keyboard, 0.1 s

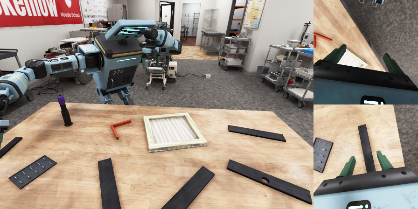R -753 517 550, -1 82 -57, -100 -1 0, 63. L -37 289 1120, 0 100 0, 76 0 65, 110. Base. Camera 594, 0 47 88, 100 -1 0

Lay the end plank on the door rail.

R> a1 f8 s1 z3
